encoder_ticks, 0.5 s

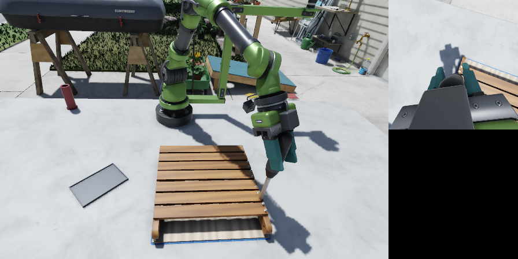R joints -27 25 -3 87 -5 43 -20, 511 252 217, 46 27 -84, 50 -86 0, 38. Camera 838 10 551, -80 8 -60, 7 100 5
1737,2327,2018,3033,1990,2534,1821,38

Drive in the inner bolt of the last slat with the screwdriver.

1737,2331,2018,3038,1991,2526,1824,0
